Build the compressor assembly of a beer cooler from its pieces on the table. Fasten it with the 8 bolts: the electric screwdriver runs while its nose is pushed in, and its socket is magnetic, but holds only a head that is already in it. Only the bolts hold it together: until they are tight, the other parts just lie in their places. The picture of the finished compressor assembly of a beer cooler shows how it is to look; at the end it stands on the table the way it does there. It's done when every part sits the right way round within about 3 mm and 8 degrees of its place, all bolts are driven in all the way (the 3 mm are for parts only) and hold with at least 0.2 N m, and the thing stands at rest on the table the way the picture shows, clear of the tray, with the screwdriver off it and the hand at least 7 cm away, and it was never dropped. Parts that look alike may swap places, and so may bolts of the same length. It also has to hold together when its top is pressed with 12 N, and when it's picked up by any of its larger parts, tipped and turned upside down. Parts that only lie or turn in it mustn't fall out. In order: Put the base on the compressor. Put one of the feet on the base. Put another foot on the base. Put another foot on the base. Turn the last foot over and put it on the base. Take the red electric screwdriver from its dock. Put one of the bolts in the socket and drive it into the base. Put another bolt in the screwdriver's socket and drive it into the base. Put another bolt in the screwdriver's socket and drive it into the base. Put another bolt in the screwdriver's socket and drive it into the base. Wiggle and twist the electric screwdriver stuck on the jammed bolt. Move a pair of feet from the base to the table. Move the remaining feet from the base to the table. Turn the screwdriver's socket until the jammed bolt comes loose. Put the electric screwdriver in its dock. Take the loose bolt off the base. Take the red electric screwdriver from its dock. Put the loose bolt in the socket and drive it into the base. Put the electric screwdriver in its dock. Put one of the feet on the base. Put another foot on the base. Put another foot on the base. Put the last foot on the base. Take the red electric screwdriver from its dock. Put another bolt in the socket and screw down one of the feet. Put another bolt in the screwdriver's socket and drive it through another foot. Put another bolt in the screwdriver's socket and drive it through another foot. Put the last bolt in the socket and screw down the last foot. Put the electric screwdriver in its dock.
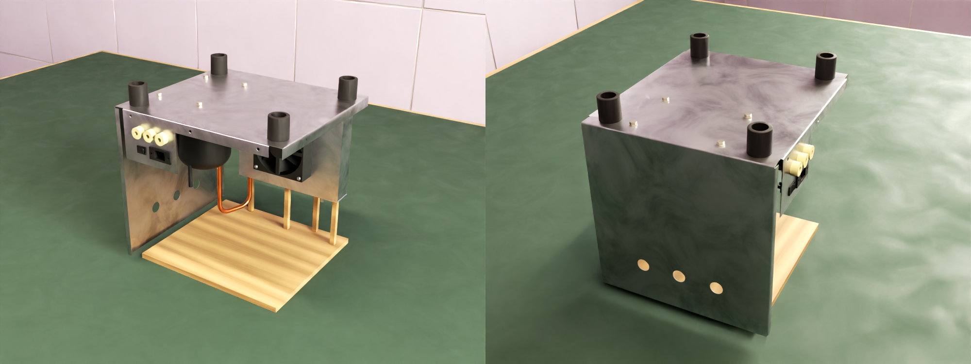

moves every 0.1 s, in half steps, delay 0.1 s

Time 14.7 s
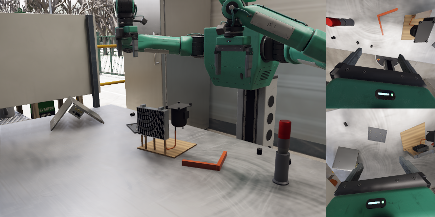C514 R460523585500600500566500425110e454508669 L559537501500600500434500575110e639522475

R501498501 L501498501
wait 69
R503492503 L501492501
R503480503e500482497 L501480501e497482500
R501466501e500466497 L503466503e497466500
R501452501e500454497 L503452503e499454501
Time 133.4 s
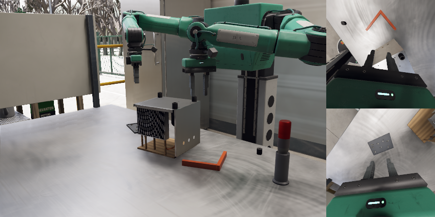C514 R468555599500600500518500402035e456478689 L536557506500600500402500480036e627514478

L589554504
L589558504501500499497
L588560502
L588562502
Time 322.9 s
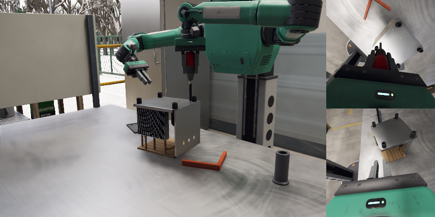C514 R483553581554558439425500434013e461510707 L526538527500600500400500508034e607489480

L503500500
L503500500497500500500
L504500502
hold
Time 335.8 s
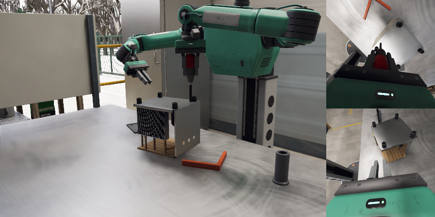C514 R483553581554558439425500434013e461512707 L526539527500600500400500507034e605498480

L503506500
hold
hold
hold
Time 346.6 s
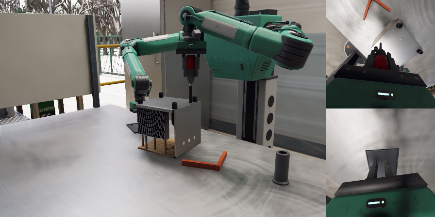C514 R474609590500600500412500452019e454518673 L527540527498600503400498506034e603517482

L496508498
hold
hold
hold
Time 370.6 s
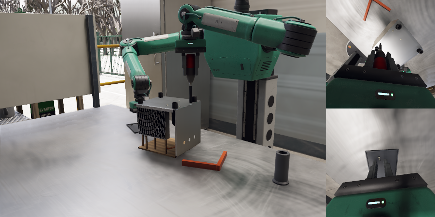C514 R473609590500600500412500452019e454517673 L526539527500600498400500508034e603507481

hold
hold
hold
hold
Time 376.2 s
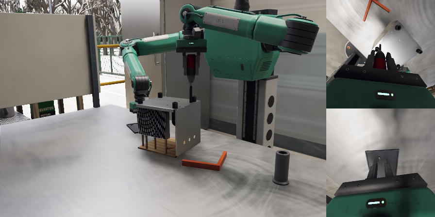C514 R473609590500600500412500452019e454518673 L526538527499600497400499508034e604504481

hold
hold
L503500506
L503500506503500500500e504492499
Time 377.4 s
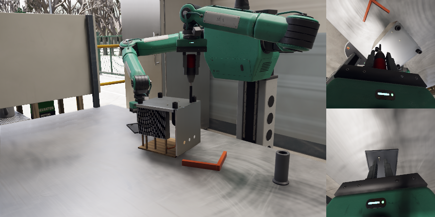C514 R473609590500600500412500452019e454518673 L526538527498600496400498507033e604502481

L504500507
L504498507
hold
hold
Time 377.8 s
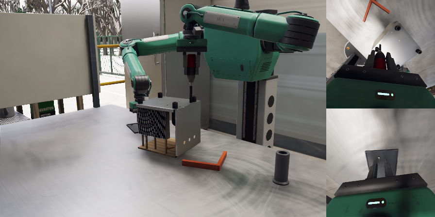C514 R473609590500600500412500452019e454518673 L527538527497600495400498507033e605502480

hold
hold
hold
hold
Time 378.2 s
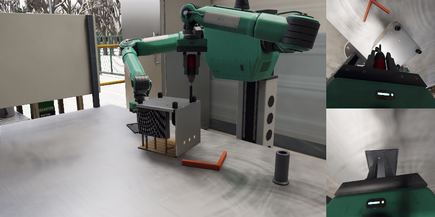C514 R473609590500600500412500452019e454518673 L527538527497600495400498507032e605502480

L503500506504502499490
hold
L504500507
L504500507
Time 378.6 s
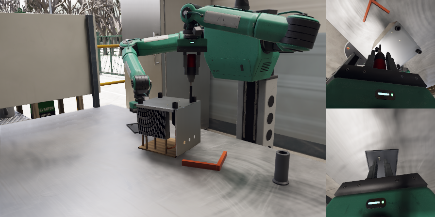C514 R473609590500600500412500452019e454518673 L527538527497600495400498508032e605502480

hold
hold
hold
L504500507504500499500
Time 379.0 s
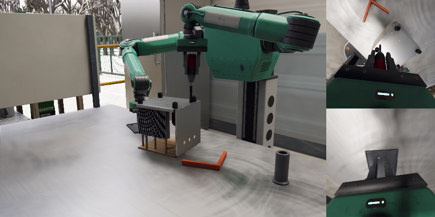C514 R473609590500600500412500452019e454518673 L527538526497600495400497508032e605502480

hold
hold
hold
L504498504
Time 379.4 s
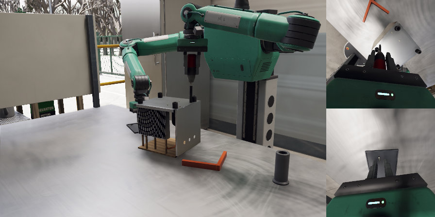C514 R473609590500600500412500452019e454518673 L527538526497600495400497507031e605502480

hold
hold
L503498506504502499490
L503498506504502499490
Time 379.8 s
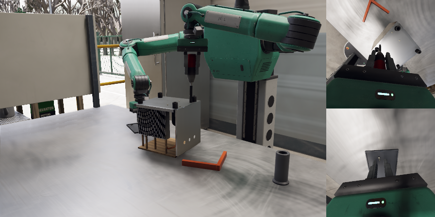C514 R473609590500600500412500452019e454518673 L527538526496600496400497508028e606502480

L504498507504500499490
L504498507501500499490
L504498507501500499490
hold
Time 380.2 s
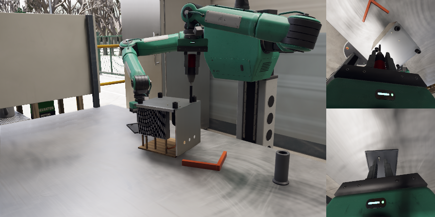C514 R473609590500600500412500452019e454518673 L527538526496600495400496507028e606502480

hold
hold
hold
hold
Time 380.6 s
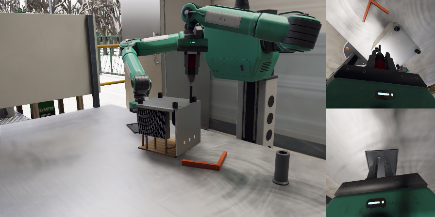C514 R473609590500600500412500452019e454518674 L527538526496600495400496507028e606502480

hold
hold
hold
hold
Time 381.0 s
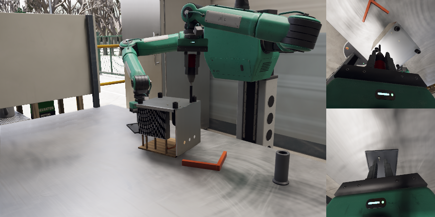C514 R473609590500600500412500452019e454518674 L527538526496600495400496507027e606502480

hold
hold
hold
hold
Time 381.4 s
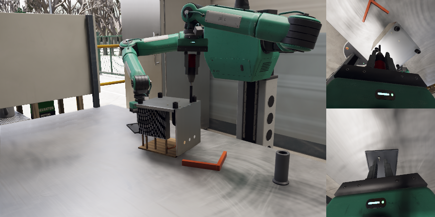C514 R473609590500600500412500452019e454518674 L527538526496600496400496507027e606502480

hold
hold
hold
hold
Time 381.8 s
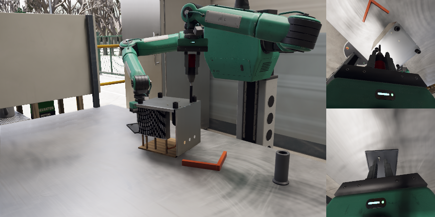C514 R473609590500600500412500452019e454518673 L527538526496600496400496507026e606502480

hold
L504500507504502499490
hold
L502500509503500497500
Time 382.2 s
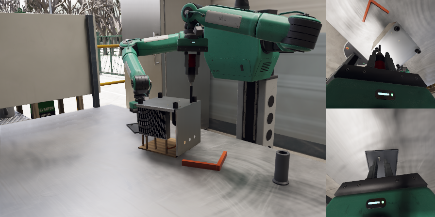C514 R473609590500600500412500452019e454518673 L527538526496600496400496508026e606503480

L502500509
hold
hold
hold
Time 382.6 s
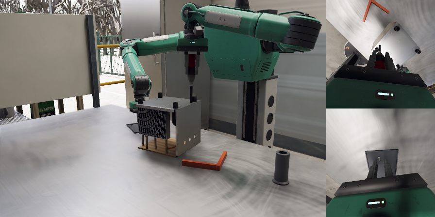C514 R473609590500600500412500452019e454518673 L527538526496600496400497507025e606502480

hold
hold
hold
hold
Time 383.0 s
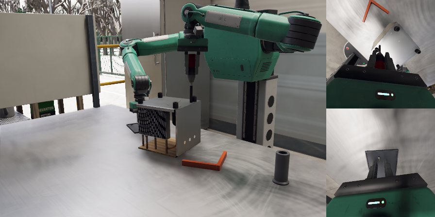C514 R474609590500600500412500452019e454518673 L527538526496600496400497507025e606502480

hold
hold
L502502509503502500480
hold
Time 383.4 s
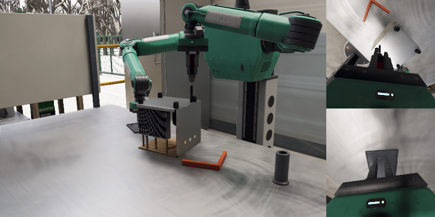C514 R474609590500600500412500452019e454518673 L527538526496600497400497508005e606503480

L501502510501500499500
hold
hold
hold
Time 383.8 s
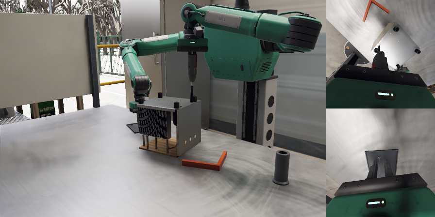C514 R473609590500600500412500452019e454518674 L527538526497600497400497507000e606503480

hold
hold
hold
hold
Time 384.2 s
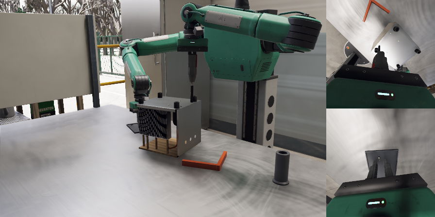C514 R473609590500600500412500452019e454518674 L527538526497600497400497507000e606503480

hold
hold
hold
hold
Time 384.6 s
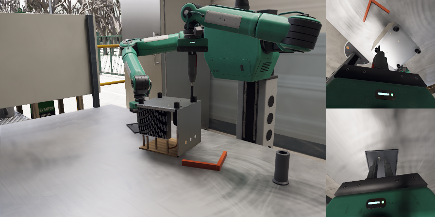C514 R473609590500600500412500452019e454518674 L527538526497600497400497507000e606503480

hold
hold
hold
hold
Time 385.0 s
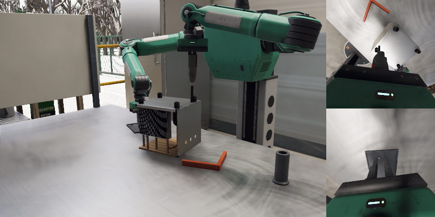C514 R473609590500600500412500452019e454518674 L527538526497600497400497507000e606503480

hold
hold
hold
hold
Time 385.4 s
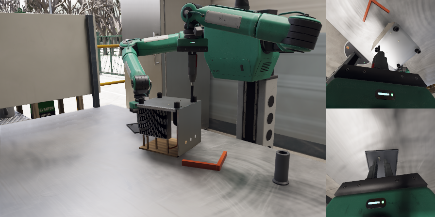C514 R473609590500600500412500452019e454518674 L527538526497600497400497507000e606503480

hold
hold
hold
hold
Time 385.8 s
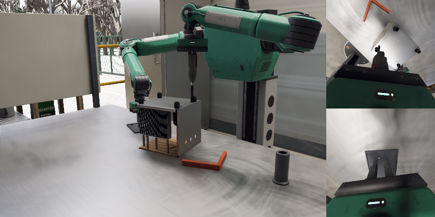C514 R473609590500600500412500452019e454518674 L527538526497600497400497507000e606503480

hold
hold
hold
hold
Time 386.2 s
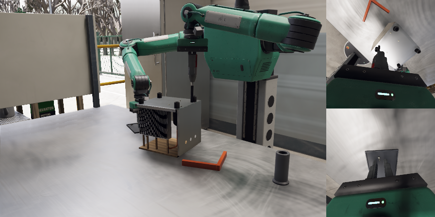C514 R473609590500600500412500452019e454518674 L527538526497600497400497507000e606503480

hold
hold
hold
hold
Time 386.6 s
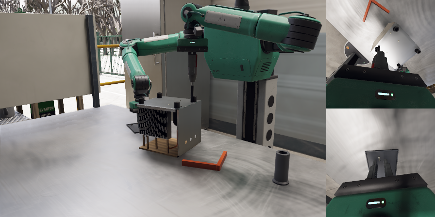C514 R473609590500600500412500452019e454518674 L527538526497600497400497507000e606503480

hold
hold
hold
hold
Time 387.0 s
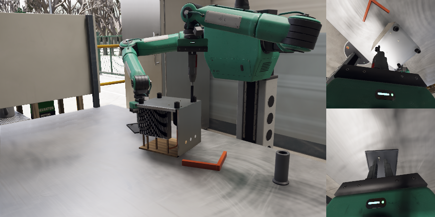C514 R473609590500600500412500452019e454518674 L527538526497600497400497507000e606503480

hold
hold
hold
hold
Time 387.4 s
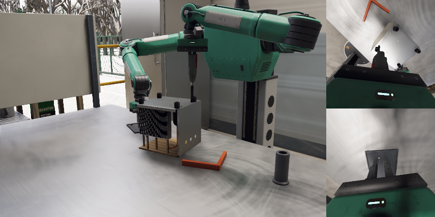C514 R473609590500600500412500452019e454518674 L527538526497600497400497507000e606503480

hold
hold
hold
hold
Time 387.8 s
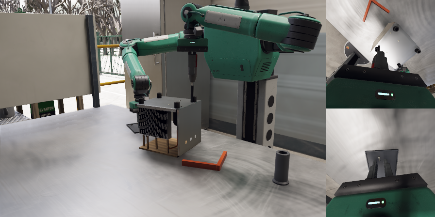C514 R473609590500600500412500452019e454518674 L527538526497600497400497507000e606503480

hold
hold
hold
hold
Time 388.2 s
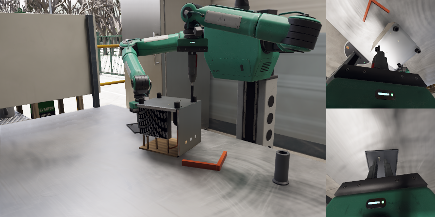C514 R473609590500600500412500452019e454518674 L527538526497600497400497507000e606503480

hold
hold
hold
hold
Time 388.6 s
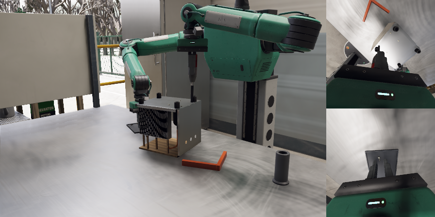C514 R473609590500600500412500452019e454518674 L527538526497600497400497507000e606503480

hold
hold
hold
hold
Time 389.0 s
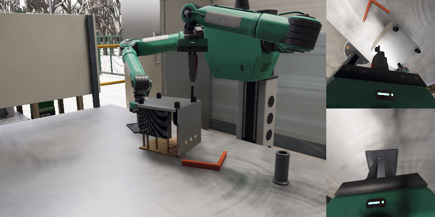C514 R473609590500600500412500452019e454518674 L527538526497600497400497507000e606503480

hold
hold
hold
hold
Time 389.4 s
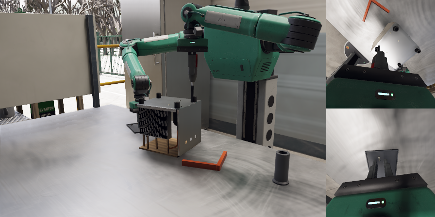C514 R473609590500600500412500452019e454518674 L527538526497600497400497507000e606503480

hold
hold
hold
hold
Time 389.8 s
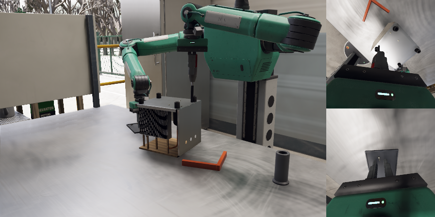C514 R473609590500600500412500452019e454518674 L527538526497600497400497507000e606503480

hold
hold
hold
hold
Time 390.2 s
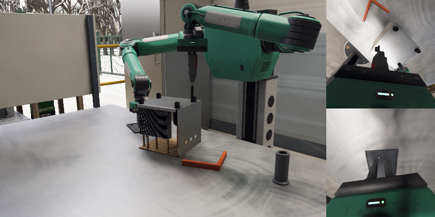C514 R473609590500600500412500452019e454518674 L527538526497600497400497507000e606503480

hold
hold
hold
hold
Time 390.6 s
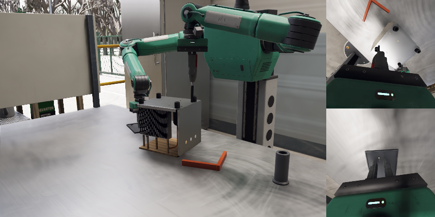C514 R473609590500600500412500452019e454518674 L527538526497600497400497507000e606503480

hold
hold
hold
hold
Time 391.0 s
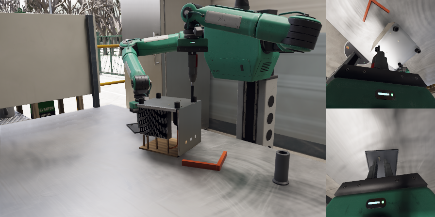C514 R473609590500600500412500452019e454518674 L527538526497600497400497507000e606503480

hold
hold
hold
hold
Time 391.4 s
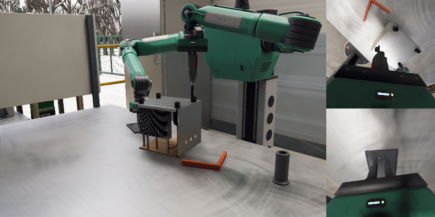C514 R473609590500600500412500452019e454518674 L527538526497600497400497507000e606503480

hold
hold
L504500507
hold
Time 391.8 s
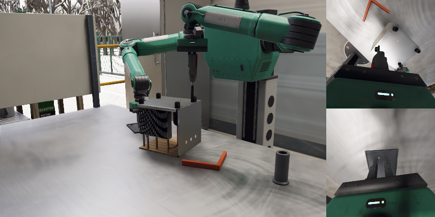C514 R473609590500600500412500452019e454518674 L527538526497600497400497507000e606503480

hold
hold
hold
hold
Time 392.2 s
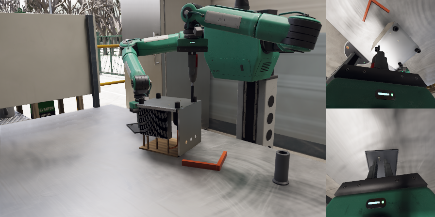C514 R473609590500600500412500452019e454518674 L527538526497600497400497507000e606503480

hold
hold
hold
hold
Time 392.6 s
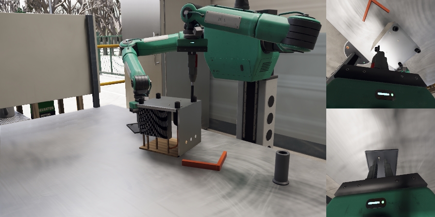C514 R473609590500600500412500452019e454518674 L527538526497600497400497507000e606503480

hold
hold
hold
hold
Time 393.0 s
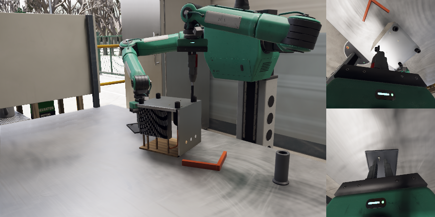C514 R473609590500600500412500452019e454518674 L527538526497600497400497507000e606503480

hold
hold
hold
hold
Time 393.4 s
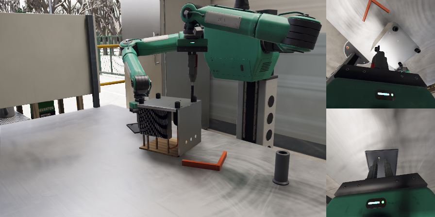C514 R473609590500600500412500452019e454518674 L527538526497600497400497507000e606503480

hold
hold
hold
hold
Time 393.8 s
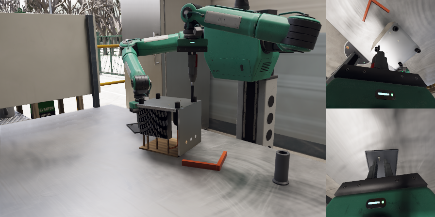C514 R473609590500600500412500452019e454518674 L527538526497600497400497507000e606503480

hold
hold
hold
hold
